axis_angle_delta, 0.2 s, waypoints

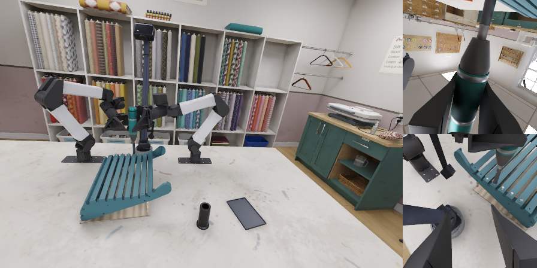R 40 -72 196, 49 62 -62, 83 -56 10, 62. L 170 -30 230, 67 -74 -9, 74 67 1, 37. Camera 990 135 556, -91 18 -37, 15 98 11

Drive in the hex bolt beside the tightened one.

right position: 0.0 0.0 0.0; rotation: -0.29 0.62 -0.73 0.1
left position: 0.0 0.0 -0.1; rotation: 0.99 0.02 -0.10 0.2; gripper: 2.7
